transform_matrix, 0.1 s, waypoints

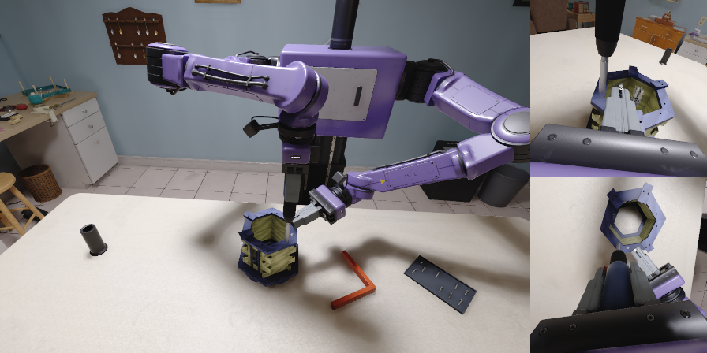R 450 -100 295, 0 0 -100, -100 -7 0, 35. L 404 -83 162, 53 -80 -27, -83 -55 1, 2. Base. Camera 889 -95 620, -82 -12 -56, -15 99 1
right matrix: 0.072 -0.997 -0.003 0.450 -0.997 -0.072 0.002 -0.100 -0.002 0.003 -1.000 0.295; gripper: 0.035
left matrix: 0.153 -0.833 0.531 0.404 -0.221 -0.553 -0.804 -0.083 0.963 0.005 -0.268 0.162; gripper: 0.002
base: 0.000 0.000 0.000

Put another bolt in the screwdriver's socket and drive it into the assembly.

right matrix: 0.070 -0.998 0.000 0.450 -0.997 -0.070 0.008 -0.101 -0.008 0.000 -1.000 0.291; gripper: 0.025
left matrix: 0.135 -0.845 0.518 0.405 -0.218 -0.535 -0.816 -0.081 0.967 -0.003 -0.256 0.147; gripper: 0.003
